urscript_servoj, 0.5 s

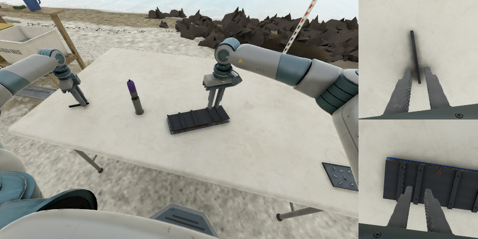R joints 87 17 -87 87 -93 92 -138, 639 -23 853, 0 0 -100, -48 88 0, 25. L joints 66 71 -67 68 83 -87 -64, 562 697 779, -1 0 -100, 86 51 -1, 26. Torso joints 605. Base. Head 14 50. Camera 130 22 1325, 62 15 -77, 24 -97 0
servoj([1.5271, 0.2908, -1.5189, 1.5187, -1.6198, 1.6006, -2.4169]) # right
rq_move(206) # right
servoj([1.1435, 1.2400, -1.1624, 1.1806, 1.4449, -1.5215, -1.1151]) # left
rq_move(203) # left
set_torso([0.605])
set_base([0.000, 0.000, 0.0000])
set_head([0.2453, 0.8729])

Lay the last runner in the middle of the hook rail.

servoj([1.5280, 0.2902, -1.5187, 1.5168, -1.6189, 1.6019, -2.4181]) # right
servoj([1.1347, 1.2398, -1.1625, 1.1820, 1.4435, -1.5104, -1.1135]) # left
set_head([0.2424, 0.8744])
